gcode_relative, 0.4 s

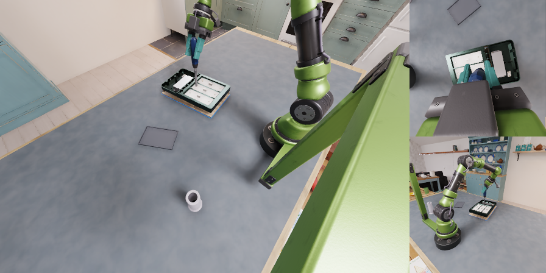R 468 29 218, -4 49 -87, 100 9 1, 33. Camera 27 448 533, 36 -41 -84, -75 -67 0

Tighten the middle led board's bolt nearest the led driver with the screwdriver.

G91 G1 X-0.6 Y0.7 Z-0.3 A0.0 B0.0 C0.0 S0.2
